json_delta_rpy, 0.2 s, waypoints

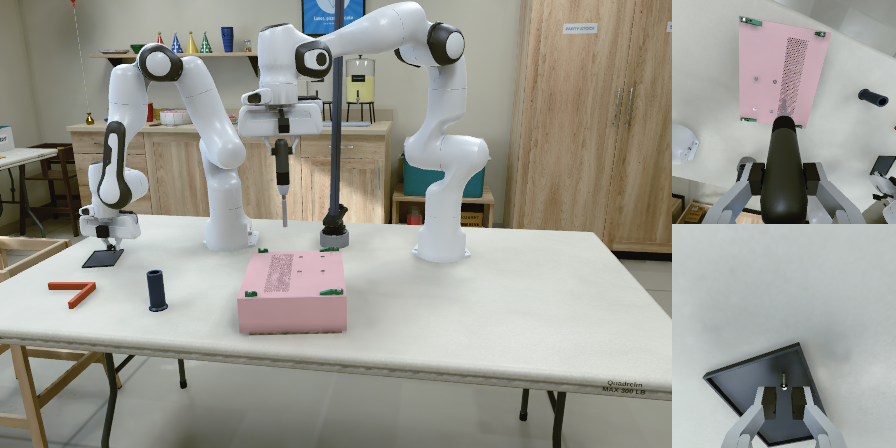R 201 -708 29, 0 0 -100, 5 100 0, 13. L 479 -40 405, 2 2 -100, 35 -94 -1, 32. Camera 1748 316 617, -94 -17 -29, -17 99 -1

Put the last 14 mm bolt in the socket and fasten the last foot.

{"right": {"position": {"x": -3.8, "y": 0.5, "z": 2.4}, "rotation": {"roll": 0.0, "pitch": 0.0, "yaw": -5.2}, "grip": 0.13}, "left": {"position": {"x": 0.0, "y": 0.0, "z": 1.0}, "grip": 0.00}}
